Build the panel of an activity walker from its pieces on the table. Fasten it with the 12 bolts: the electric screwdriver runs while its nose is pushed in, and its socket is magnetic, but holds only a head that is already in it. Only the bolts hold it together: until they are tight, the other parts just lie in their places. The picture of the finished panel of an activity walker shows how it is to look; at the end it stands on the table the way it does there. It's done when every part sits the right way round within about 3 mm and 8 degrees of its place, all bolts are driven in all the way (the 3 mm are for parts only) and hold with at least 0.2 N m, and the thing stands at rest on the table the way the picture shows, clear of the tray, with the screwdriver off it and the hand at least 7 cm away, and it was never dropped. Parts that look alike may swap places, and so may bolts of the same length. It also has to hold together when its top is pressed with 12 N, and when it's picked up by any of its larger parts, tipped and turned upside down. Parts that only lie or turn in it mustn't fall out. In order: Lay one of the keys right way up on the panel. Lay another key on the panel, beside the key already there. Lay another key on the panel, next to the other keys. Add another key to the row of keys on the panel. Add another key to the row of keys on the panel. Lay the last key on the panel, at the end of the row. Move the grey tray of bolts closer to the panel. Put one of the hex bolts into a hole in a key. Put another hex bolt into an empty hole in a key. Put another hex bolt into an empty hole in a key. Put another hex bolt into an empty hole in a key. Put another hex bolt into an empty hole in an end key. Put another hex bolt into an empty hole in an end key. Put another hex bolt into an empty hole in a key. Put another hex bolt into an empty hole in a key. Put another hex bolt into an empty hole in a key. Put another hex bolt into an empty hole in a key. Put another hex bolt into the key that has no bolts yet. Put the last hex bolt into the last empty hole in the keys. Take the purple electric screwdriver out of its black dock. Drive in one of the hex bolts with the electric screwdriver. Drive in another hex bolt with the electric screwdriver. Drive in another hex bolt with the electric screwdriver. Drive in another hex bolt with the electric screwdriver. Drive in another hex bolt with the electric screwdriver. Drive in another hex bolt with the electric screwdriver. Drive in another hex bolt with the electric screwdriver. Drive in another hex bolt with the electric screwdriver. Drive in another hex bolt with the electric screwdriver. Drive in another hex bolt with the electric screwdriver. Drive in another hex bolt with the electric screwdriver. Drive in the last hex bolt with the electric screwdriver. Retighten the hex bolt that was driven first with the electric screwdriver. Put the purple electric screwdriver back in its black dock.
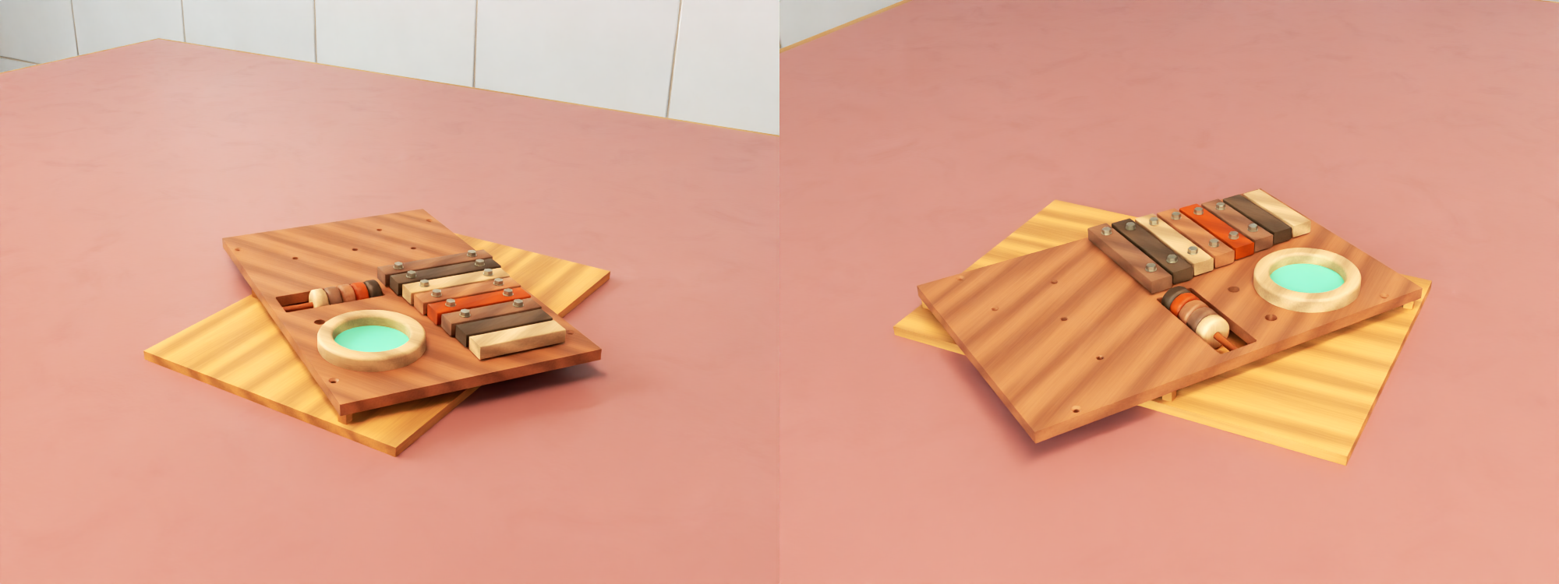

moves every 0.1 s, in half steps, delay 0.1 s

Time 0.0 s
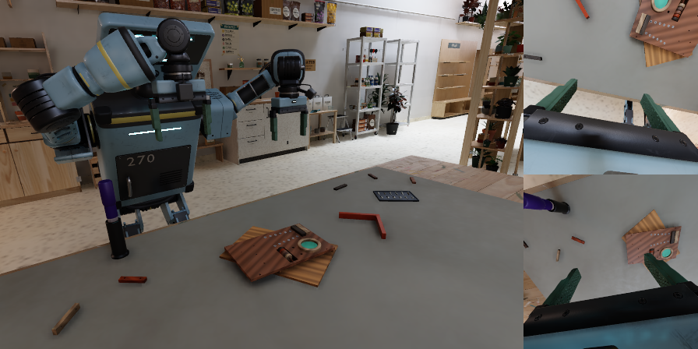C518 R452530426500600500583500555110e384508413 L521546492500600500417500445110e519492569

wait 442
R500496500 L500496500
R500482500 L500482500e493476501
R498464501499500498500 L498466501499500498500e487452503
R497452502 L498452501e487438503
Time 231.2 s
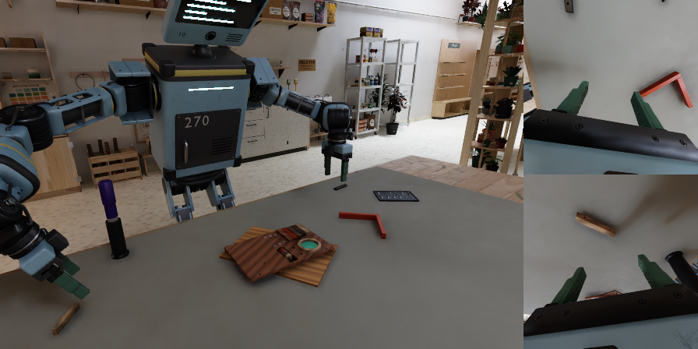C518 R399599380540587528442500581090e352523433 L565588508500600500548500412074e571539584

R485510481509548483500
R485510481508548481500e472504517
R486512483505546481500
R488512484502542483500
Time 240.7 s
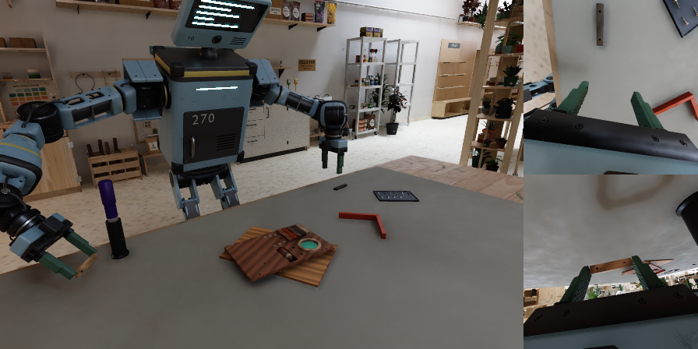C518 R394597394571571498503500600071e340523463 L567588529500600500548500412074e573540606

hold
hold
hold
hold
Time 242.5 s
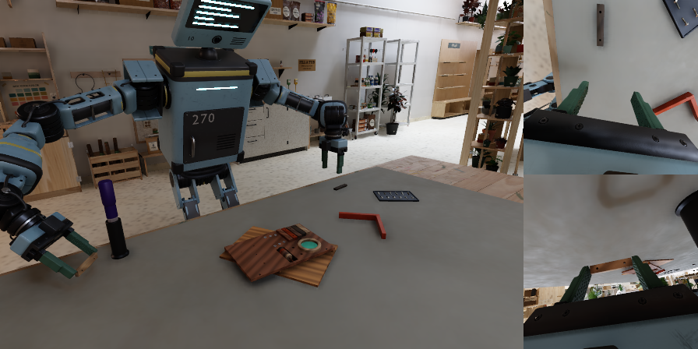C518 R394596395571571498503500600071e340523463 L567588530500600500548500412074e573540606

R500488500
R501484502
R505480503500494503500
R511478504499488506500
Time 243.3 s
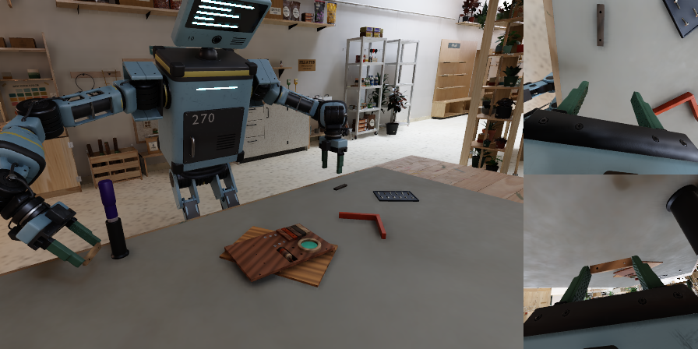C518 R400590397563577509485500599071e344520460 L567588530500600500548500412074e573540606

R548504518495456522500
R549504517491456525500
R548506518490456523500
R548506518488454520500
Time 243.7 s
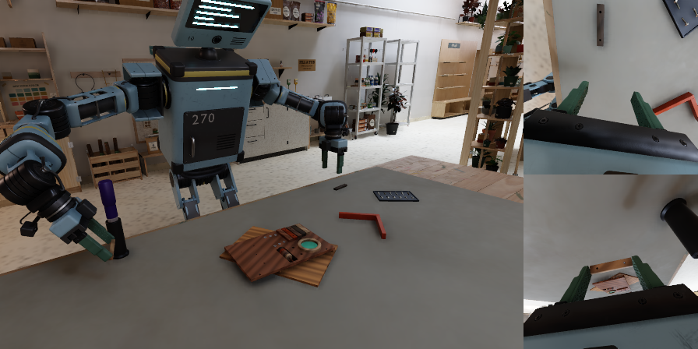C518 R409590400546586521458500591071e352520455 L567588530500600500548500412074e573540606

R549506520485454520500
R549504520485456520500
R550504519484456518500
R550506519483454514500
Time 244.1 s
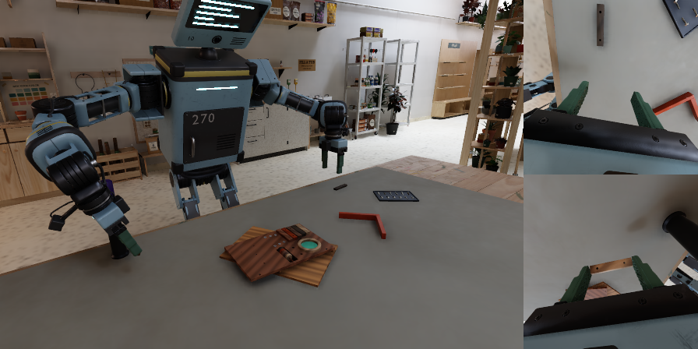C518 R421592405522595523426500568071e363519450 L567588530500600500548500412074e573540606

R550506519483454511500e537490486
R550504519485454510500
R552502520485452507500
R553504522485452504500
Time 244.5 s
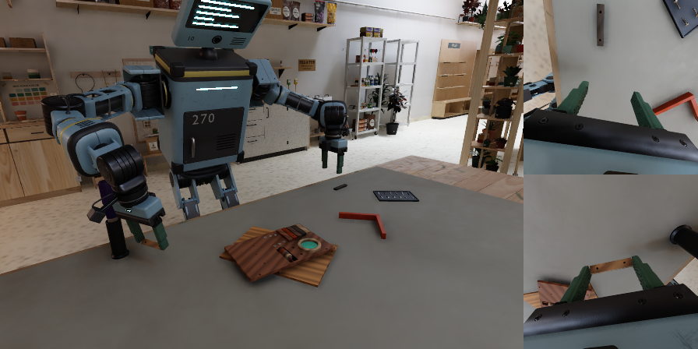C518 R431593409508598517409500542071e370518448 L567588530500600500548500412074e573540606

R556504522487452503500
R555504521487452503500
R555502521487452500500
R553502522486450498500
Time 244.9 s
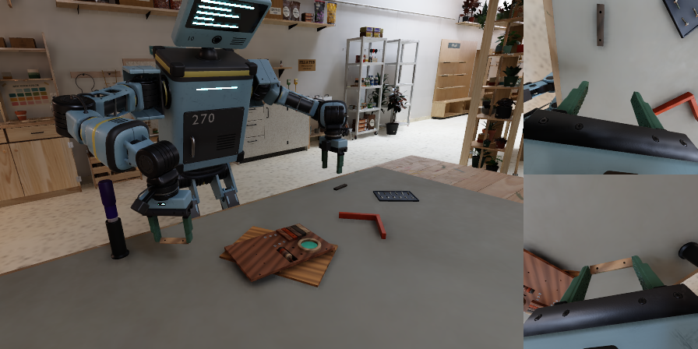C518 R444594414500600507400500501071e379518446 L567588530500600500548500412074e573540606

R553504522488450497500
R552506520488452497500
R553506522489452496500
R553504522489452496500e529496498
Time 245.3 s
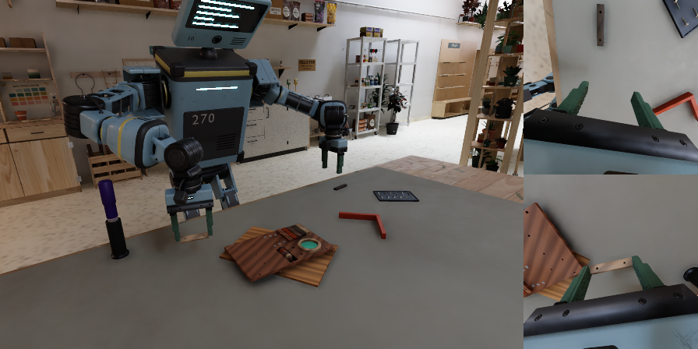C518 R456595419501600497407500464071e386518445 L567588530500600500548500412074e573540606

R555504521489450493500
R553504519488450492500
R553506522490452490500
R552506520490454487500
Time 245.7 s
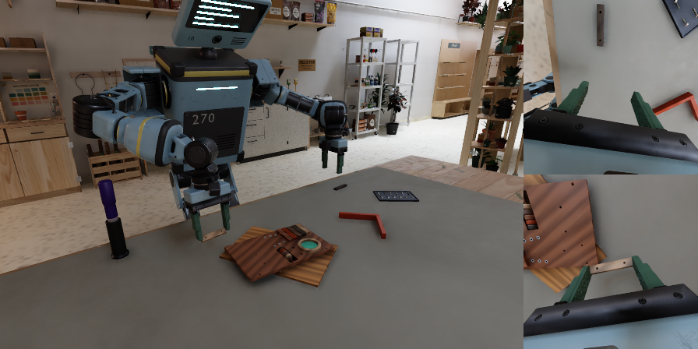C518 R466595423508599491424500435071e390518445 L567588530500600500548500412074e573540606

R550506519489454486500
R552506520490452485500
R552506520491454482500
R549506520491456479500
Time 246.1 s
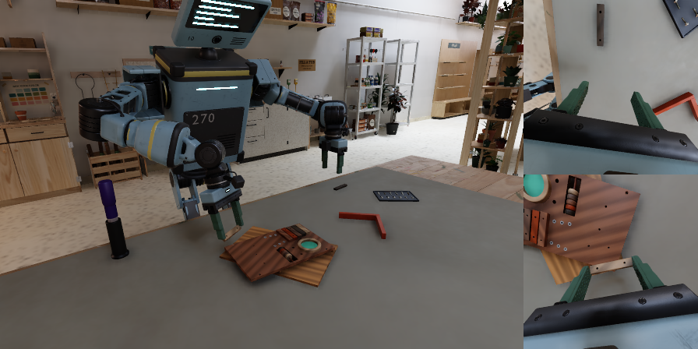C518 R479597428524597489456500410071e393521445 L567588530500600500548500412074e573540606

R549506520491456476500e500512503
R549506517493456475500
R549508517497456474500
R549508517500454474500
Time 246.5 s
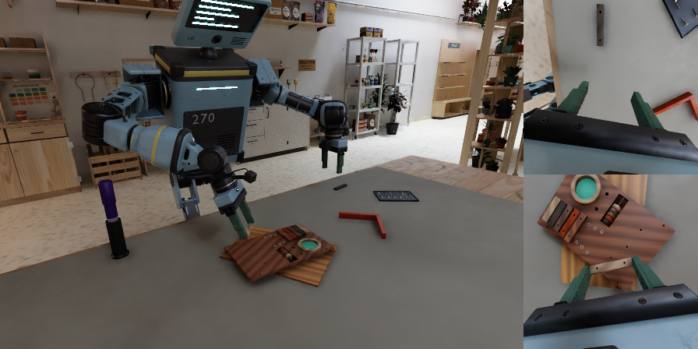C518 R489598432541591494485500401071e394524446 L567588530500600500548500412074e573540606

R548508518500454474500
R548508518501456476500
R548508518504458476500
R544508516505460478500
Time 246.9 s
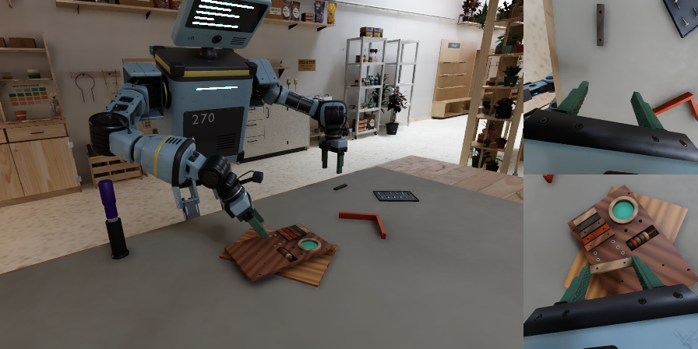C518 R501600437558581514523501403071e399534449 L567588530500600500548500412074e573540606

R537512514504464482500
R529514510504472486500
R520514509504480489500
R512512506502488493500
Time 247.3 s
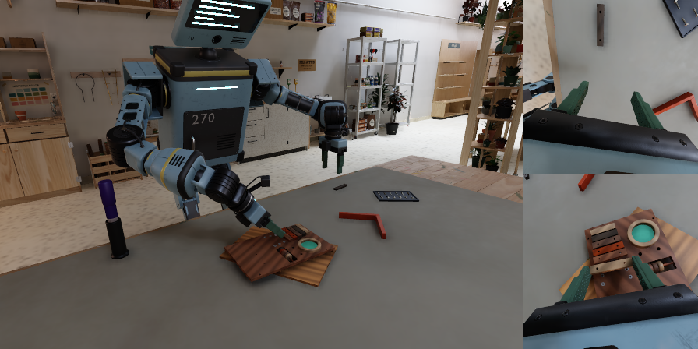C518 R508602440562572531544501410071e406541453 L567588530500600500548500412074e573540606

R505510503
R501508502
hold
hold
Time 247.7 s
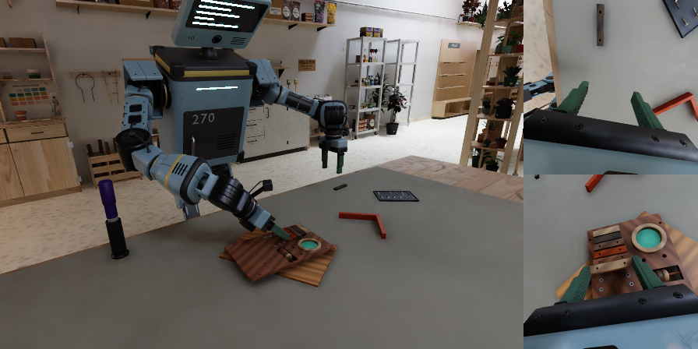C518 R509605441562570535549500413071e409543455 L567588530500600500548500412074e573540606

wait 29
R500502500
R500504500
R500508500
R500510500
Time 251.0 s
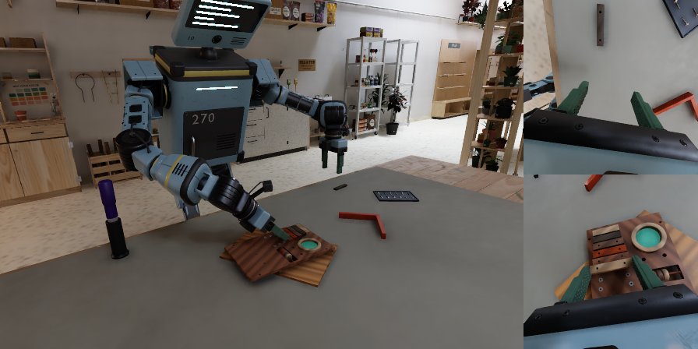C518 R509605441562570535549500413071e409544455 L567588530500600500548500412074e573540606

R500512500
R500512500
R500510500
R500506500
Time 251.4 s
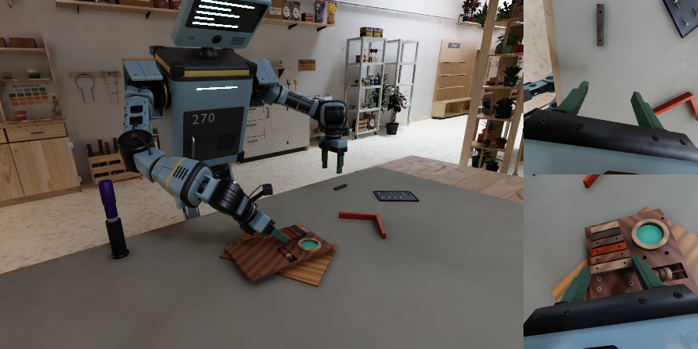C518 R509608441562570535549500413071e410545456 L567588530500600500548500412074e573540606

R500504500
hold
hold
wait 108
R500504500501500502514
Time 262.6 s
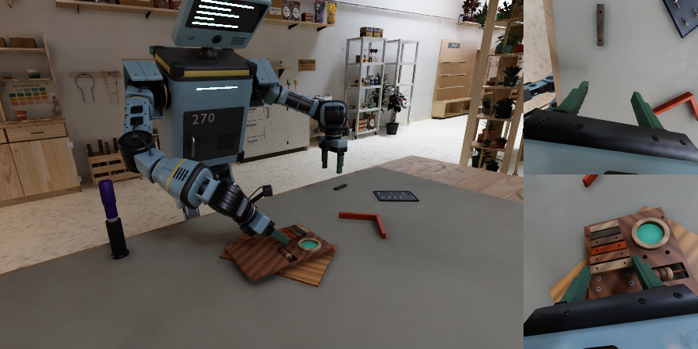C518 R509608441562570535549500413071e410545456 L567588530500600500548500412074e573540606

R500504500501500502505
R501502502
hold
L501500502500502500520
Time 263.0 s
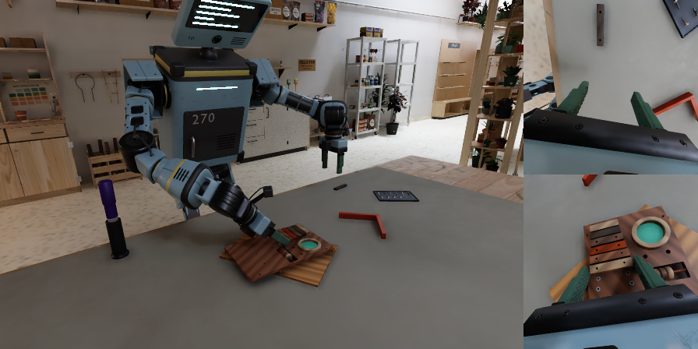C518 R509609441562570535549501413076e411545456 L567588530500600500548500412074e573540606

R500496500 L502502503498506501500
R500492500 L505506506498512504500
R499488498 L507508512498520507500
R494482499498500501500 L511510517497528510500
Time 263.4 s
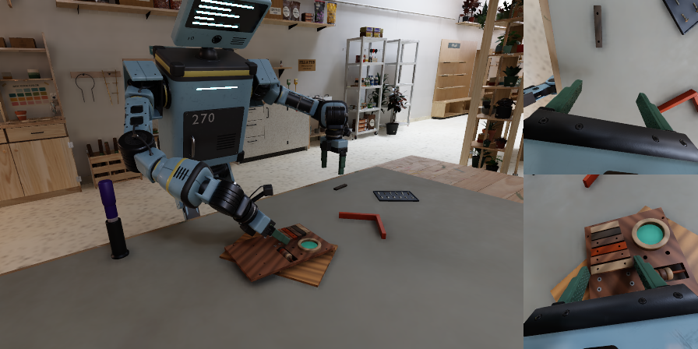C518 R509607441562570535549501413076e410545456 L568589531498600499542500409094e573539608

R484474500498500504500 L515514519496538511500
R470470498495500507500 L517514522496544514500
R452472497493500511500 L520514525497548515500
R436472497492500516500 L521514527500548516500
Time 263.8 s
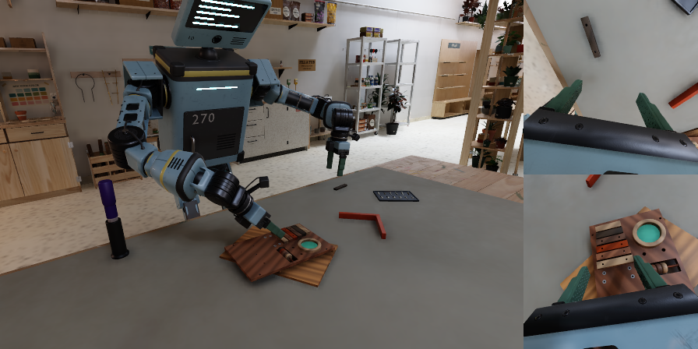C518 R503601440558575532548500413076e402539451 L572592536487599499509500400094e573536614

R419476498491500520500 L518514526501548514500
R408478496489500521500 L518514526502550516500
R402482496490498523500e432450485 L520512525504548518500
R399484495489498524500 L520512525506548518500
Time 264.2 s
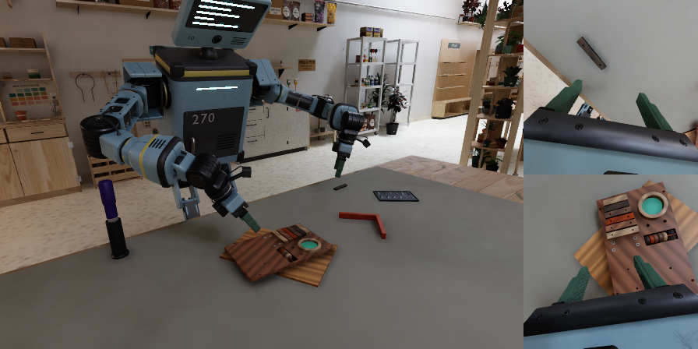C518 R486597439548584526548500412076e391532448 L575595541477597506476500403094e573536614

R399486495487500526500 L519514524509546521500
R399486495487500526500 L517516522513542523500
R399488495489498524500 L515518522518540526500
R401488494489500524500 L515518519521538527500e503506439
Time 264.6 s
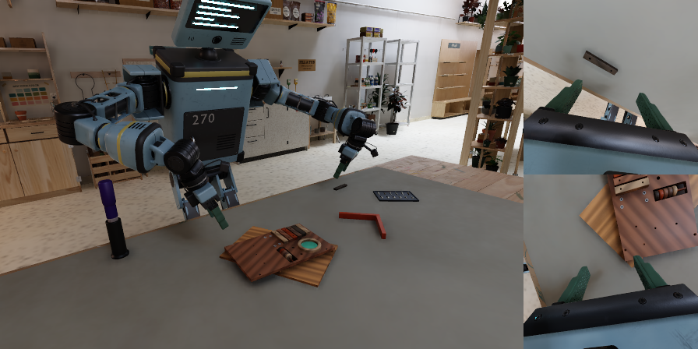C518 R461593438529594516549500413076e373521447 L580598547463589526443500418094e573540605

R398488494487500526500 L514522517521534524500e505494435
R399488495487500526500 L512522516520530522500e500494436
R404486494489500524500 L508522514518526516500e497498441
R412488495490500523500 L506522511514518512500
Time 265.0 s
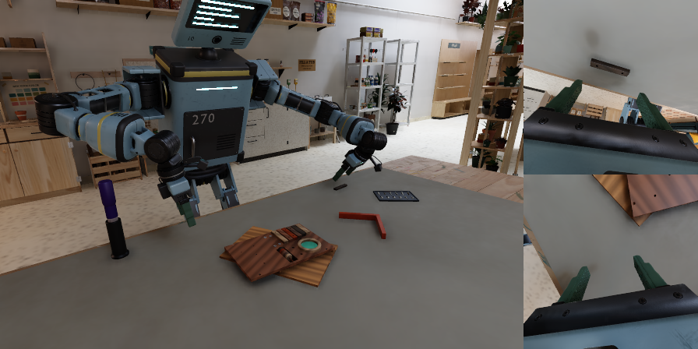C518 R440590437512599506548500412076e361515450 L582603551457577548425500434094e573539591

R426488497492498519500 L505520506509512505500e497500467
R443492499494498515500 L502516503505506503500
R463494499495500509500 L503510500
R479498499498500507500 L500508500e501496494
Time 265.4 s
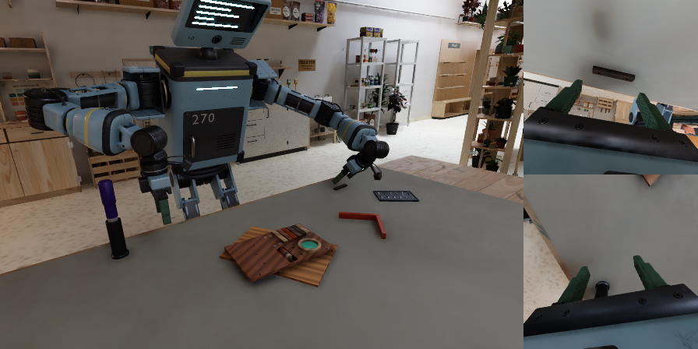C518 R427588436501600501549500413076e354513453 L583607552457573553422500438094e573540586

L500504500
R497500500
hold
hold
hold
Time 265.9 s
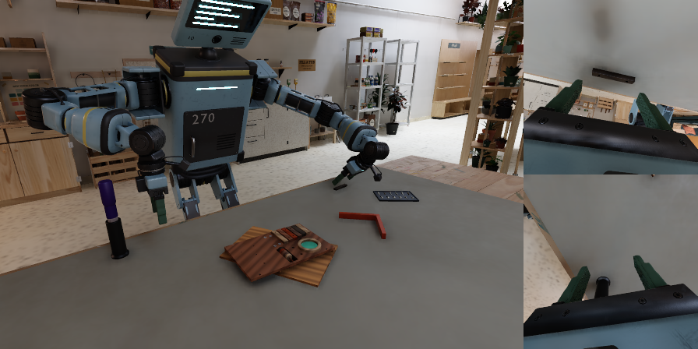C518 R425588436500600501549501413076e353513454 L583607552457573553422500438094e573539586

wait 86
L500500500500502500491
L500502500
L499506498
L500512500
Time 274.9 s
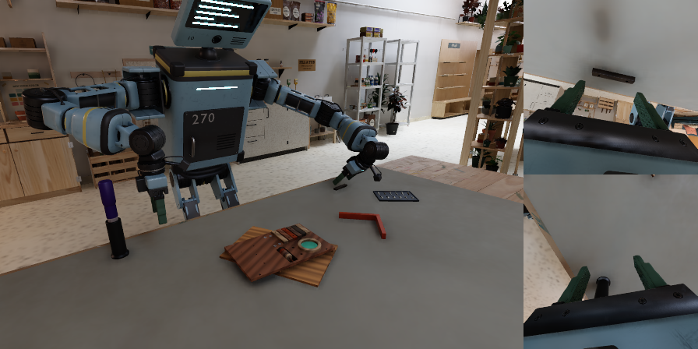C518 R425588436500600501549501413076e353513454 L583607552458573554421500438085e573539585

L500516500
L500518500500498500500
L500520500
L500518500
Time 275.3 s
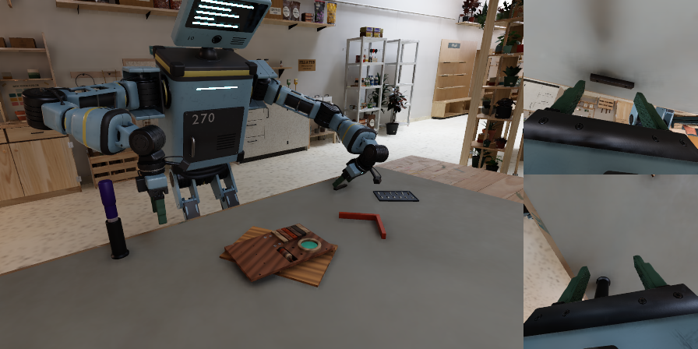C518 R425588436500600501549501413076e353513454 L583610552457573553422500438085e572540584

L498514501
L500510503
hold
hold
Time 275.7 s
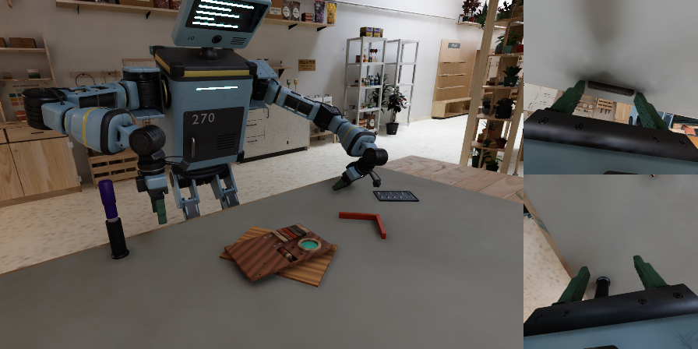C518 R425588436500600501549501413076e353513454 L583614552457573553422500438085e571542583

L502500499500500500479
hold
hold
hold
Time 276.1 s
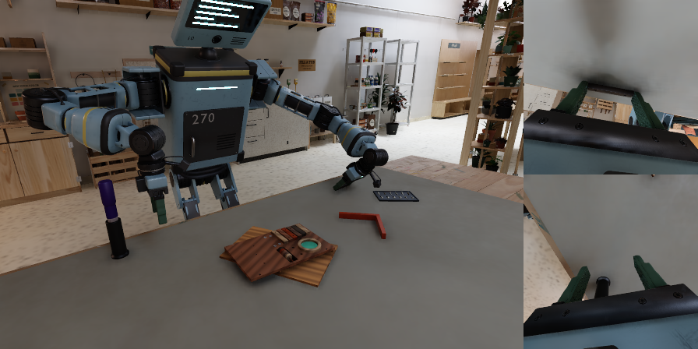C518 R425588436500600501549501413076e353513454 L583614552457573553422500438076e571542583

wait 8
L500498500
L500494500499502498500
L499490498496506495500
L498490501492512493500
L498490501485522491500
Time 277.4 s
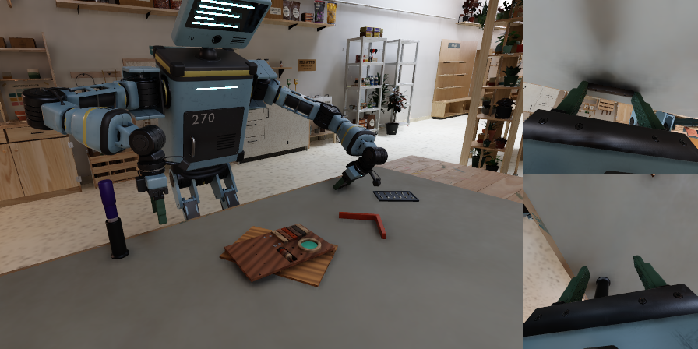C518 R425588436500600501549501413076e353513454 L583612552461575553420500440076e572540586

L500490500479530489500
L500490500473536488500
L500492500470538488500
L500494500469540489500
